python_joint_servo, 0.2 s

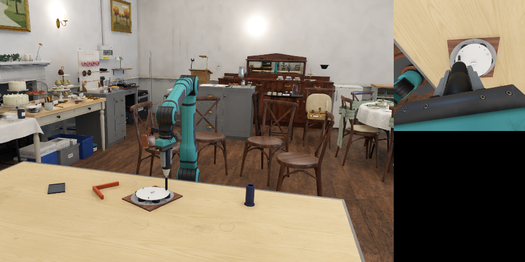R joints 19 -2 105 -1 77 111, 599 -190 167, -1 0 -100, 77 -64 -1, 38. Base. Camera 2100 -322 671, -96 17 -23, 18 98 2
arm.servo_j([0.336, -0.031, 1.836, -0.009, 1.345, 1.934])
arm.gripper.move(0.038)
base.move(0.000, 0.000, 0.000)

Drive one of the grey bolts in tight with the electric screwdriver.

arm.servo_j([0.339, -0.034, 1.845, -0.004, 1.328, 1.930])
arm.gripper.move(0.028)
